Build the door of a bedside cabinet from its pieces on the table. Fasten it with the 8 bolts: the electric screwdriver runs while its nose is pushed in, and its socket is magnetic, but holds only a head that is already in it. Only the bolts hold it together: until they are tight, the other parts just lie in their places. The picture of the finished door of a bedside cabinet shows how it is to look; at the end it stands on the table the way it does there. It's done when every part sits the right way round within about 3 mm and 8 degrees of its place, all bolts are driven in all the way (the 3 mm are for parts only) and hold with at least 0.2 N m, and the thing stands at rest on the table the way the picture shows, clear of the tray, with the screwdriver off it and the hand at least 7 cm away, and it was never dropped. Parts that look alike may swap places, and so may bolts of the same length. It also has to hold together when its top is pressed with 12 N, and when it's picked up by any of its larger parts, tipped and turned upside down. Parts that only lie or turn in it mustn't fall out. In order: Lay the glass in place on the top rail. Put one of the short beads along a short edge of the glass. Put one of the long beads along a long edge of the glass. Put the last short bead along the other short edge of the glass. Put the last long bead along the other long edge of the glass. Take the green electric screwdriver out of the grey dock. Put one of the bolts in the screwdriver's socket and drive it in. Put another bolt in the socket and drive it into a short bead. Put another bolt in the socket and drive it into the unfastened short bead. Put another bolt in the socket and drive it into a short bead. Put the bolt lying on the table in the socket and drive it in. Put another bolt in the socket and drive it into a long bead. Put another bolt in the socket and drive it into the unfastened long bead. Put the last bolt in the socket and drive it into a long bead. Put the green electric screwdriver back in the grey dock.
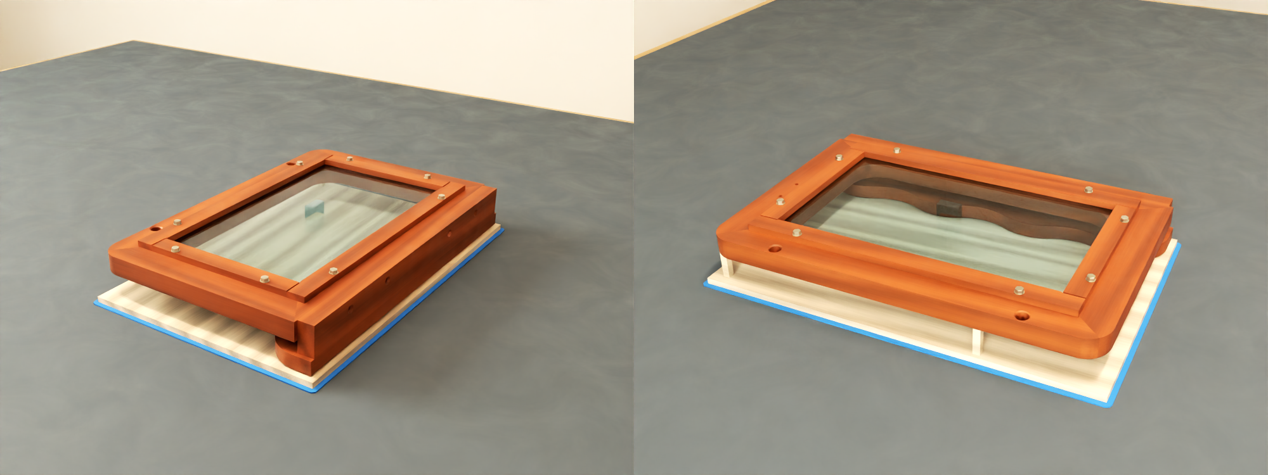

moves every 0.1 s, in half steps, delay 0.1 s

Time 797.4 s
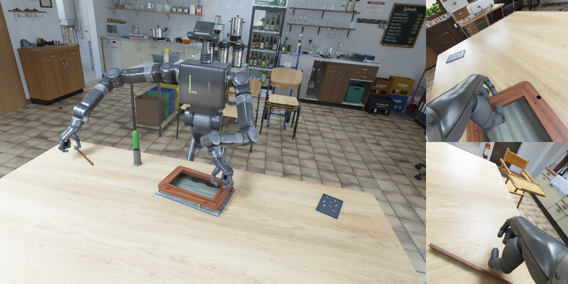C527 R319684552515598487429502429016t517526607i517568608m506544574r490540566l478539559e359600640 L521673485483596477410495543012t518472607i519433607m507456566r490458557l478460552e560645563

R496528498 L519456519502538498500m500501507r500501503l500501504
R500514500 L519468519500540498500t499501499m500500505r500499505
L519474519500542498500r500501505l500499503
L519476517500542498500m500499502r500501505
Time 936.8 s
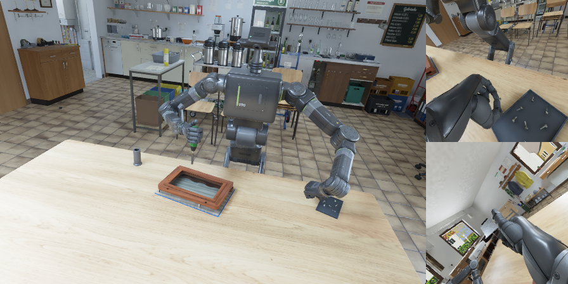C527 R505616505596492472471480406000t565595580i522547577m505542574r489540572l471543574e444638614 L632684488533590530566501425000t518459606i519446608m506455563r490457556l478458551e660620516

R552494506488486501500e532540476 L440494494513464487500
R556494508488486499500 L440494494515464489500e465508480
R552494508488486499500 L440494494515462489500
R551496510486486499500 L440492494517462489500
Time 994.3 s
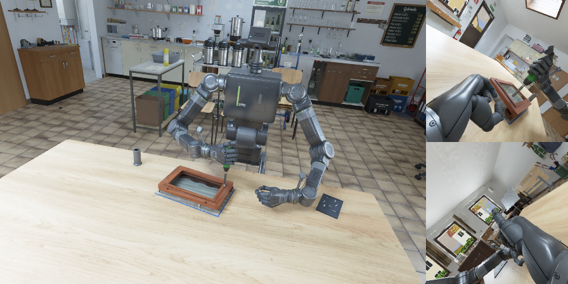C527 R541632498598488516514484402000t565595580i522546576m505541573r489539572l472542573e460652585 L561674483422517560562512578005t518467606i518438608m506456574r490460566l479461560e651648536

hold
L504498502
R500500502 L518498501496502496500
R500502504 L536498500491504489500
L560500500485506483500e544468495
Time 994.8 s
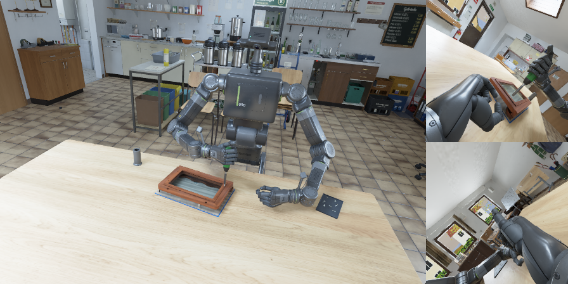C527 R541633498598488516514484402000t565595580i522546576m505541573r489539572l472542573e460652586 L564674483423521560563512577005t518467606i518438608m506456574r490460566l479461560e653647536

R502500504 L578502501481508479500
R500502502 L592502502480510475500
R500504502500500500500 L600502505478510472500
R500504500 L604502503476510470500
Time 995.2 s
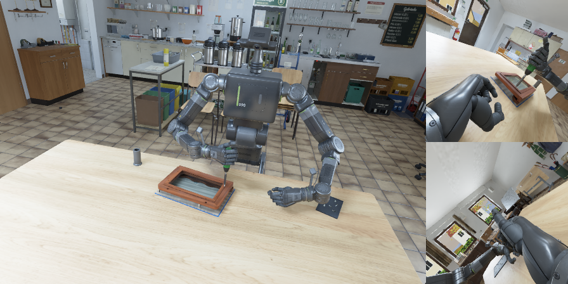C527 R541634499598488516514484402000t565595580i522546576m505541573r489539572l472542573e460652586 L584676483432543560570511571005t518467606i518438608m506456574r490460566l479461560e664639537

R500504500 L604504501474510470500
R500504500500500498500 L604502499474512472500e550446505
R498504502 L606504499474512472500
L606504501474512472500
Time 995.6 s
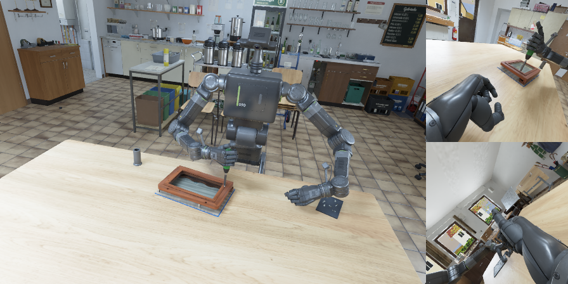C527 R541635498598487515513484402000t565595580i522546576m505541573r489539572l472542573e461653586 L602678483445563555576510564005t518467606i518438608m506456574r490460566l479461560e674629539

R496500504l500500498 L604504503474512472500
R496500502 L606504505472512472500
R498500498 L606504505472512474500
L604504503472510476500
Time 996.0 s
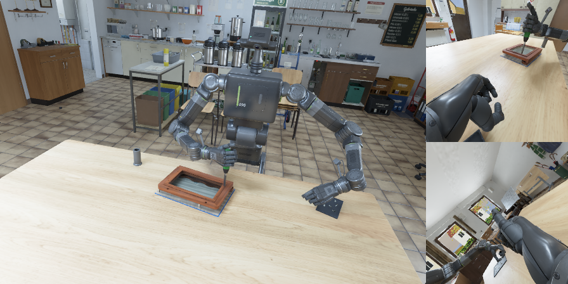C527 R540635498598488516514484402000t565595580i522546576m505541573r489539572l472542573e461653587 L624680483462580545582507557005t518467606i518438608m506456574r490460566l479461560e681619543

R502500498 L602504503472510476500e533448520
R502498500 L602504503472512474500
R502498504 L602504505472512474500
R500498506l500500498 L596506507472510476500
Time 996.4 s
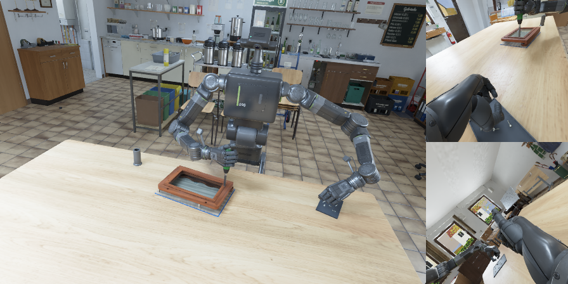C527 R541635498598488515513484402000t565595580i522546576m505541573r489539572l472542573e461653586 L645681483478593531587503550005t518467606i518438608m506456574r490460566l479461560e687610547

R498498506 L586510506473508480500
R496500504 L572516503479508485500t500498499i500503499m500500499r500500499l500499499
R494498500 L558522500483506487500t500496499i500504498m500500497r500500497l500500497
R498498498 L536524500491504491500t501494498i501505498
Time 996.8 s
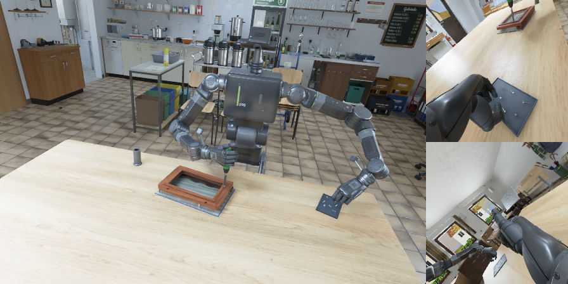C527 R541635499598488516514484402000t565595580i522546576m505541573r489539572l472542573e461653587 L660685483490598517589501545002t518465605i518441607m506456573r490460565l479461558e690604550

R500498498 L516522501494502496500i501504498m500500497r500500497l501500497
L504514500m500500497r500500497l501499497
Lt499504502i499497502m500500502r500500502l500500502
Lm500501504r500500502l500500502
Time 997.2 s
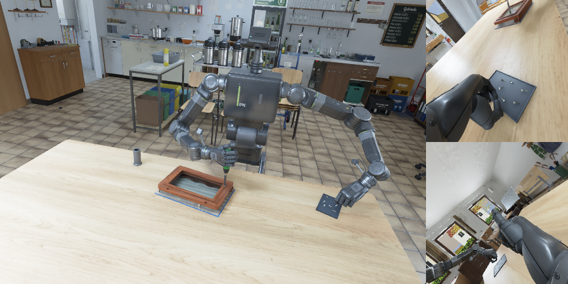C527 R541635499598488516514484402000t565595580i522546576m505541573r489539572l472542573e461653587 L663688483492599515590501544000t518462604i519444606m506457570r490460562l479461556e690605551

Lm500500505l500501503
Lr500500502l500500502
hold
hold
hold
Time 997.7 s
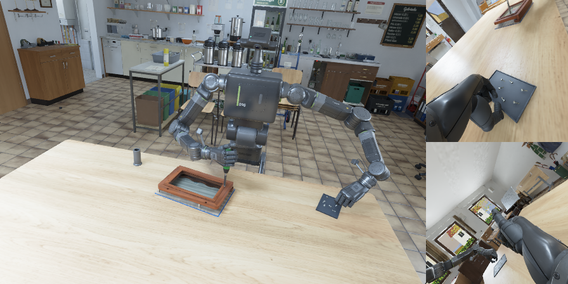C527 R541635499598488516514484402000t565595580i522546576m505541573r489539572l472542573e461653587 L663688483492599515590501544002t517466606i518440608m506457574r490460566l479461559e690605551

hold
hold
hold
hold
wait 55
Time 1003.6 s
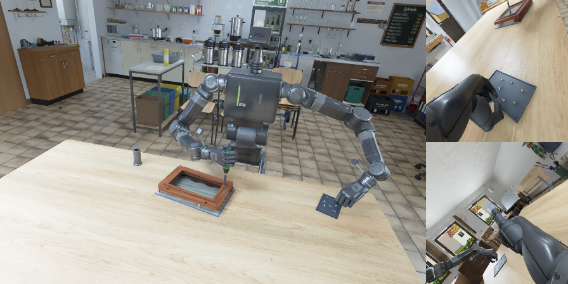C527 R541635499598488516514484402000t565595580i522546576m505541573r489539572l472542573e461653587 L663688483492599515590501545002t517466606i518440608m506457574r490460566l479461559e690605551

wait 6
Lt500499500i500501500
R500500500 L498502500
R500504500 L498510500t501496498i501504498m500500498r500499498l500500499
R500506502 L498516500502500498500t501494497i501505497m500500497r500500497l500500497
R500510502502500498500 L498518500i501505498m500500497r500500497l501500497
R500510500 L498514500t500496499m500500497r500500497
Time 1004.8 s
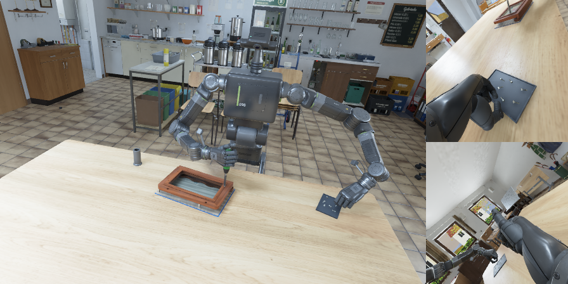C527 R541635499598488516514484402000t565595580i522546576m505541573r489539572l472542573e461653587 L663690483492599515590500544000t518461604i519444606m506457572r490460564l479461557e689608550

R498512500 L498512502t500498500i500502500m500500497r500500497l501499498
L500508500t500498500i500502499m500500497r500500497l500500498
L500506500t500497499i500503499m500500497r500500497l500500498
R498508500 L498502502m500500497r500500497l500500498
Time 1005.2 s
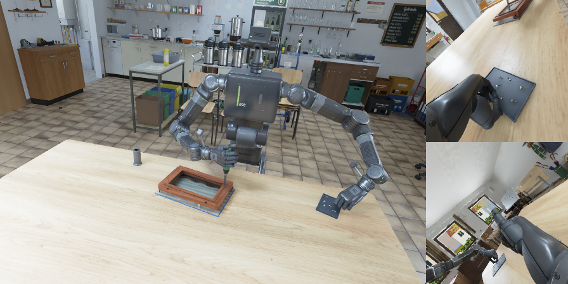C527 R541636499598489516514483402000t565595580i522546576m505541573r489539572l472542573e462653587 L663693483493599516590500545000t518459604i519446606m507457569r490460560l479461555e688610550

L493500508m500500497l500499498
R498508500 L491500513t500497499i500503499m500500497r500499498l500499498
L491500515m500500497
R498508500 L491498515m500499498l500499499
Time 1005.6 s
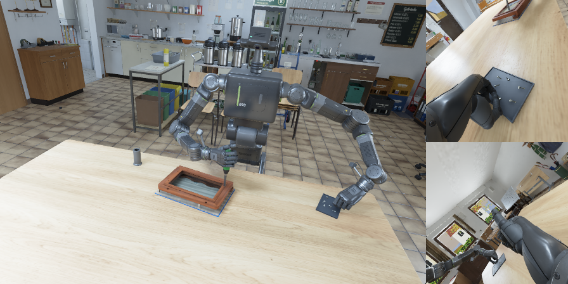C527 R541636499598489516514483402000t565595580i522546576m505541573r489539572l472542573e462653587 L662694485493599516590500544000t518459604i519447606m507456564r490459557l479460552e689608551

L489496513r499499499l500499499
Li500503499m500499499
R498508500 L496494502t501496499
L500484496500502500500t500498499i500502499m500500501r500500501l500500501
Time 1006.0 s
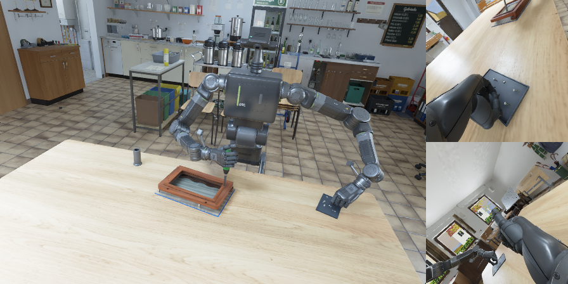C527 R541636499598489516514483402000t565595580i522546576m505541573r489539572l472542573e462653587 L660693487493599516590500544000t518459605i519447606m507455563r490459557l478459551e690606552

R496508498 L498472498500504500500t500500501i500500501m500502504r500500502l501502502
R496508498 L496472494500514500500t500507502i499493502m500501506r500501505l500501505
L493480491502526502500t500508501i499493501m500500509l501502507
R498510498 L489490487502534502500
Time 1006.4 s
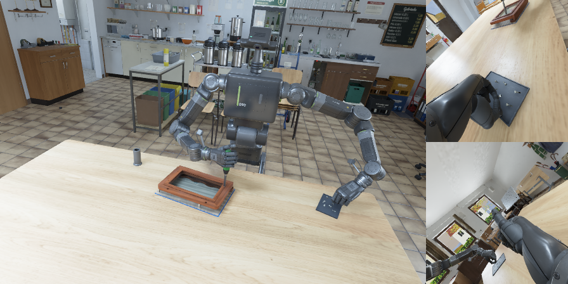C527 R541637499598489516514483402000t565595580i522546576m505541573r489539572l472542573e462653587 L660689486494599516592500539000t518462606i519443608m507457567r490459560l479460555e690606551

L487494487504538502500r500500502
L485496489504538500500i500499500m499500502r500500502
R498510500 L485494489504538502500r500500502
L487494489502532500500m500500501r500500502
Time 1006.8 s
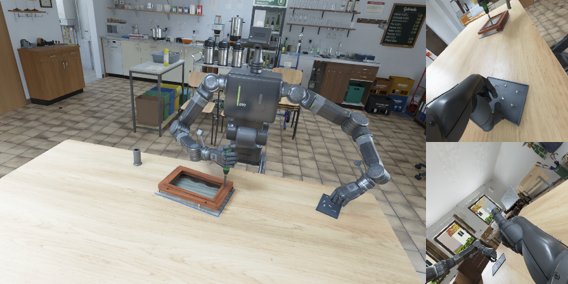C527 R541637499598489516514483402000t565595580i522546576m505541573r489539572l472542573e462653587 L658688484496598519599501515003t518466606i518439608m506456573r490460563l479461559e685614545

R498510500 L491494491502524500500r500500502
L494496494502514500500r500500502
hold
L498498500500502500500
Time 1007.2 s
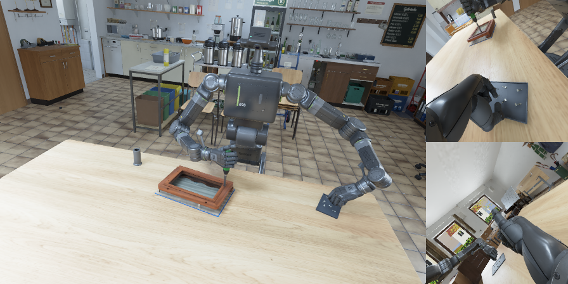C527 R541637499598489516514483402000t565595580i522546576m505541573r489539572l472542573e462654587 L657687483498598520600501501004t518467606i518439608m507456574r490460566l479461559e682617541

L498498500
hold
hold
hold
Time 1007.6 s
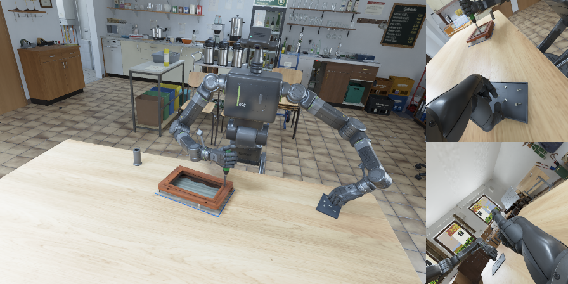C527 R541637499598489516514483402000t565595580i522546576m505541573r489539572l472542573e462654587 L657687483498598520600501501004t518467606i518439608m507456574r490460566l479461559e682617541

hold
hold
hold
hold
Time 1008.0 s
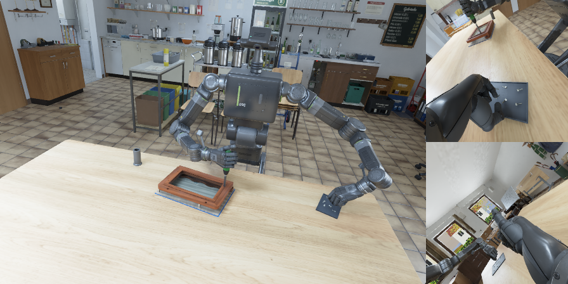C527 R541637499598489516514483402000t565595580i522546576m505541573r489539572l472542573e462654587 L657688483498598520600501501004t518467606i518439608m507456574r490460566l479461559e682617541

hold
Ri501500496m500501495r499501496l500500498
hold
hold
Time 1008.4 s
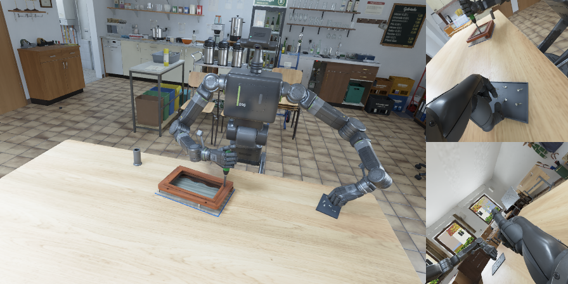C527 R541637499598489516514483402000t565595580i522545575m505541572r488539571l472541573e462654587 L657688483498598520600501501004t518467606i518439608m507456574r490460566l479461559e682617541

Ri500500496m500501495
Rr500501496
Rl500500498
Rm500501495
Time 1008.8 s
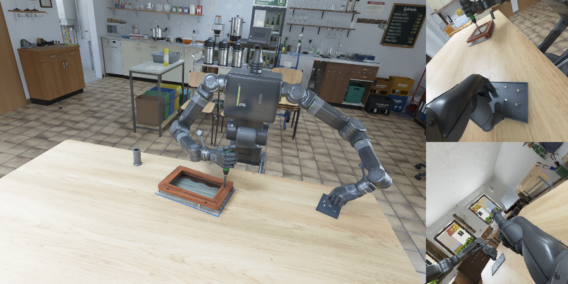C527 R541637499598489516514483402000t565595580i522545575m505540572r488539571l472541573e462654587 L657688483498598520600501501004t518467606i518439608m507456574r490460566l479461559e682617541

hold
hold
Rr500501496
R498508500504500494500
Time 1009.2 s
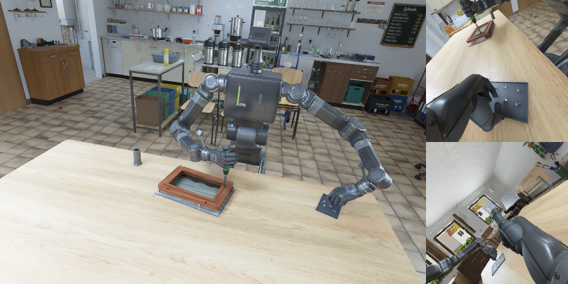C527 R541637499598489516514483402000t565595580i522545575m506540572r489538571l472541573e462654587 L657688483498598520600501501004t518467606i518439608m507456574r490460566l479461559e682617541

Rl500500498
hold
hold
hold
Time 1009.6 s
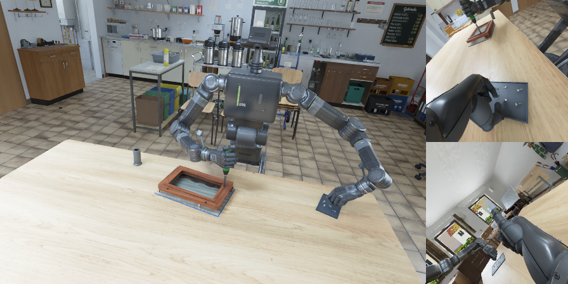C527 R541637499598489516514483402000t565595580i522545575m506540572r489538571l472541572e462654587 L657687483498598520600501501004t518467606i518439608m507456574r490460566l479461559e682617541

hold
hold
hold
hold
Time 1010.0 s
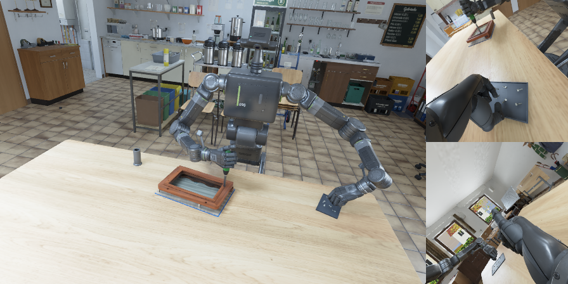C527 R541637499598489516514483402000t565595580i522545575m506540572r489538571l472541572e462654587 L657688483498598520600501501004t518467606i518439608m507456574r490460566l479461559e682617541

hold
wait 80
L498500502500496500500
L498506504500488502500e509490511
R500506502 L497512508500478504500t500499500i500501500
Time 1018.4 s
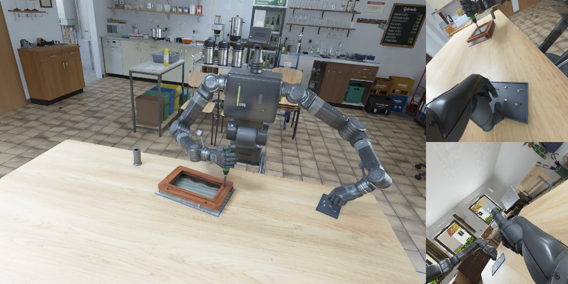C527 R541637499598489516514483402000t565595580i522545575m506540572r489538571l472540572e462654587 L657688483497598520600502506004t518467606i518439608m507456574r490460566l479461559e683616542

L499518510500470504500t500497499i500503499m500500499r500500498l500499499
Ri500500496 L499518510500470504500t500495498i500505498m500500497r500500497l500500497
L497516508500478504500t500500501i500500501m500500501r500500501l500500501
L498514504500488502500t500502501i500499501r500500502
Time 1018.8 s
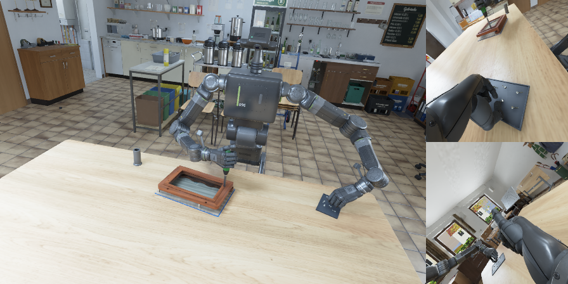C527 R541637499598489516514483403000t565595580i522545575m506540572r489538571l472541572e462654587 L657692485491598519598505521000t518463605i519442607m507456572r490460564l479461558e685615546

Rm500501495 L500510502500494500500m500500502l500500502
L498508500i500499500
L498508500
Rl500500498 L498508500
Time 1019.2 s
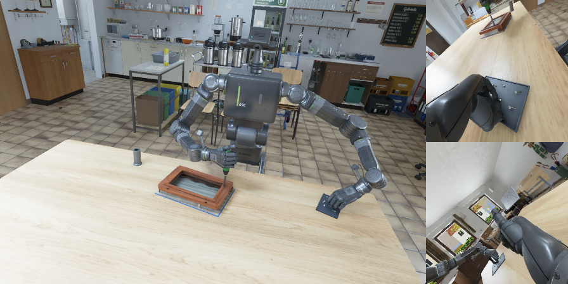C527 R541637499598489516514483403000t565595580i522545575m506540572r489538571l472540572e462654587 L657694485490598519597505524003t518466606i518440608m507456574r490460566l479461560e685616547

L500508500
L498506502
L498506502
hold
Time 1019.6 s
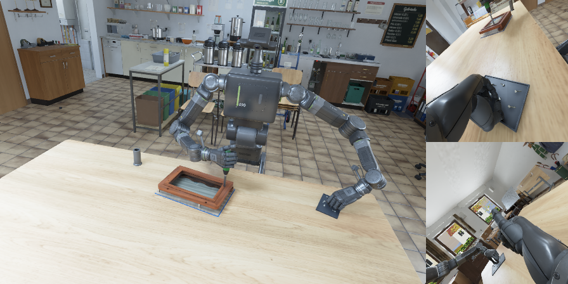C527 R541637499598489516514483403000t565595580i522545575m506540572r489538571l472540572e462654587 L657694485491598519597505524002t518465605i518440608m507456574r490460566l479461560e685616547

Lt500499501i500501500
Li500502499
Lt500497499i500504498m500500497r500500497l500499498
Lt500495499i501505498l501500497
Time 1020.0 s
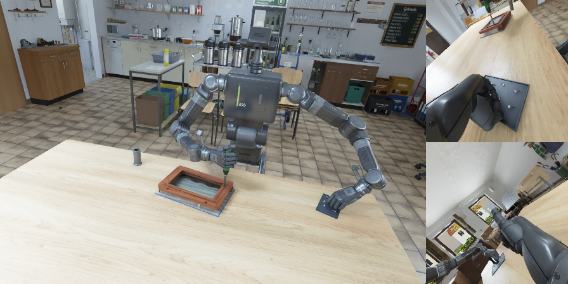C527 R541637499598489516514483403000t565595580i522545575m506540572r489538570l472540572e462654587 L657694485491598519597505524000t518464605i518442607m507456573r490460566l479461559e685616546

Lt500495498m500500497r500500497l501500497
Li501503499m500500497r500500497l501500497
Lt500498499i500502499m500500497r500500497
Lt500498500m500500497l500500498
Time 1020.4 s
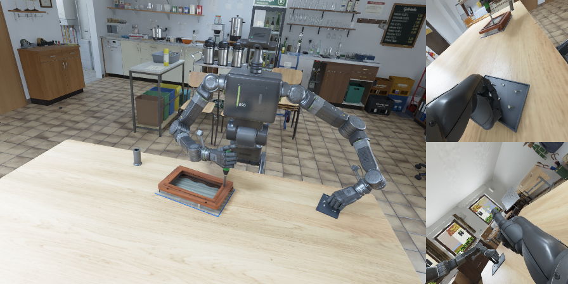C527 R541637499598489516514483403000t565595580i522545575m506540572r489538570l472540572e462654587 L657695485490598519597505524000t518460604i520446605m507456569r490460561l479461555e685616546

Rr500501496 Lt500498500i500503500m500500497r500500497l500500498
Lm500500497l500500498
Lt500497499m500500497r500499497l500499498
Lt500496499i500503499m500500497l500499498
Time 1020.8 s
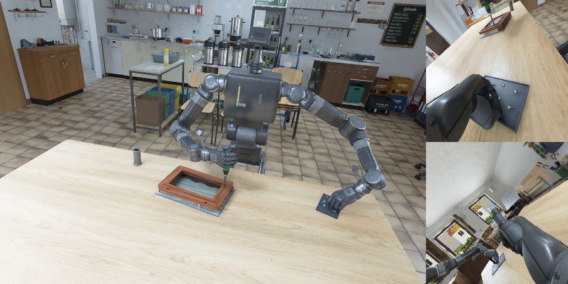C527 R541637499598489516514483403000t565595580i522545575m506540571r489538570l472540572e462654587 L657694485490598519597505524000t518460604i519446606m507456566r490460559l479460553e685616546

Lm500499498r500499498
Li501504499m500499498r500499498l500499499
hold
Lr500499499l500499499
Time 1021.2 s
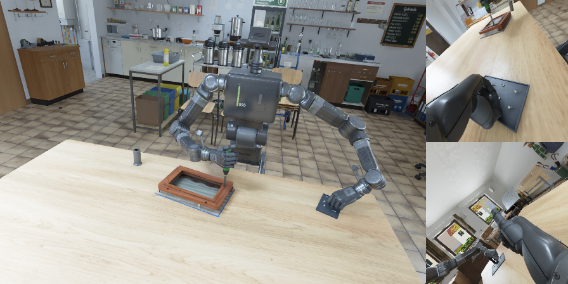C527 R541637499598489516514483403000t565595580i522545575m506540571r489538570l472540572e462654587 L657694485490598519597505524000t518459605i519446607m507455563r490459556l479459551e685616546

Lt500496498r500498499
L498498500i500504498
L498488500
L498478500
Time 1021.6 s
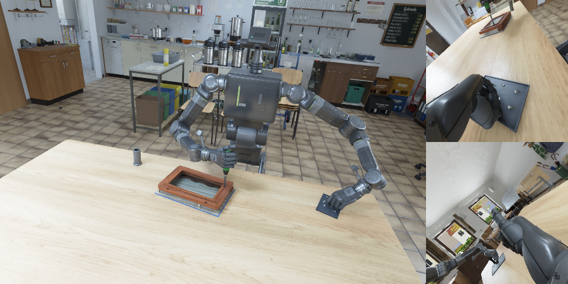C527 R541637499598489516514483403000t565595580i522545575m506540571r489538570l472540572e462654587 L657694485490598519597505524000t518459605i519446607m507455563r490457556l478458551e685616547

L498470500
Rl500500498 L498468500
L498468500
L498478500
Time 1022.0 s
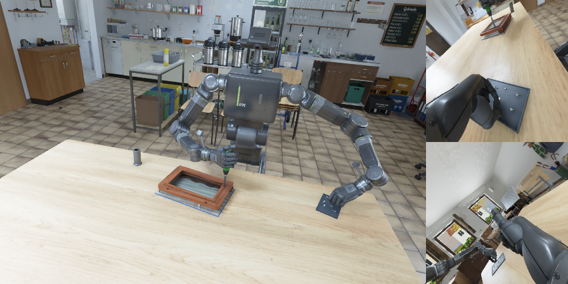C527 R541637499598489516514483403000t565595580i522545575m506540571r489538570l472540572e462654587 L657688485491598519597505524000t518459605i519446607m507455563r490457556l478458551e687612547

L498488500
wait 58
Li501505497
hold
hold
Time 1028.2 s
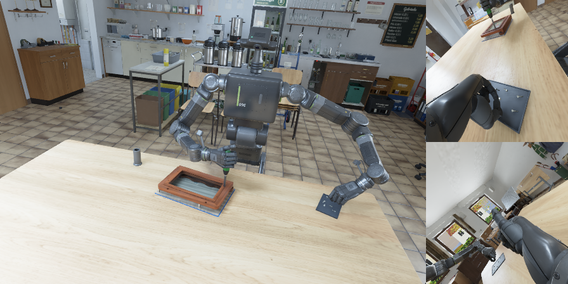C527 R541637499598489516514483403000t565595580i522545575m506540571r489538570l472540572e462654587 L657687485491598519597505524000t518459605i519446607m507455563r490457556l478458551e687611548

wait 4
L496498500
R498500500 L484496499504498500500
R498490500 L466496498510496503500
R498480500504500496500 L442494496518494503500
R500470500502500496500 L426492497522492506500
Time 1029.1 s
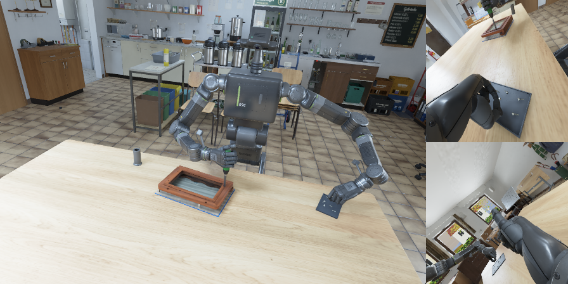C527 R541636499598489516514484402000t565595580i522544575m506540571r489538570l472540572e461653587 L651687485489596524596504526000t518459605i519446607m507455563r490457556l478458551e686613546

R504454504498500496500i500500496m500502495 L408488496528490506500
R509452509492502497500r499501495 L396488497532488508500
R517462513484502495500e512506499 L386486496535486510500
R527474518479500491500 L384488496535486510500
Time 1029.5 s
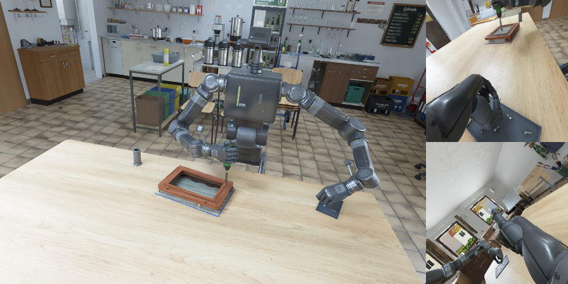C527 R542629500598488516514480403000t565595580i522544574m506540571r489538570l472540572e461653586 L635685485483590540594503533000t518459605i519446607m507455563r490457556l478458551e680620541

R533484522477500488500 L384488498535486512500e458536463
R537488523477500486500 L384488500535486512500
R535490522479500485500 L386488500533484514500
R535490522479498483500 L384486500533484514500
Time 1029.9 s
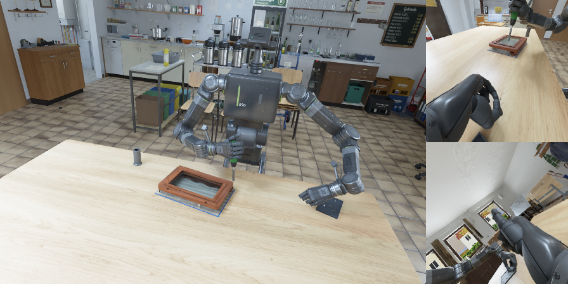C527 R549626503597482518511465407000t565595580i522544574m506540571r488538570l472540572e472659588 L612682485472577558591501542000t518459605i519446607m507455563r490457556l478458551e672628534

R533490520481498481500 L386486498533486516500
R533490518481498481500 L384486498533486516500
R531494516483500481500 L386488500533486518500
R529500514485500483500l500500498 L388490502531486518500e445534482
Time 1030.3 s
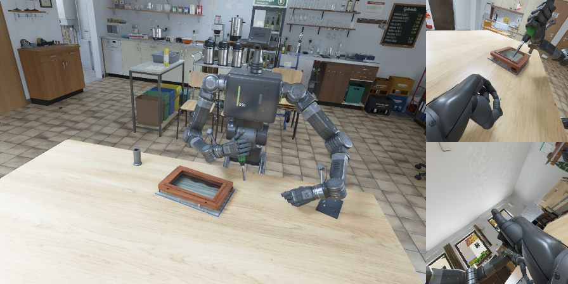C527 R555624507594473522507453412000t565595580i522544574m506540571r488538570l472540572e486664589 L590679485459559570586500551000t518459605i519446607m507455563r490457556l478458551e661636529

R523508510489498487500 L396490503529486518500
R518512503495498492500 L404488501525488516500
R510512499 L418490500521488513500
R506510496498500498500 L432492501517490511500
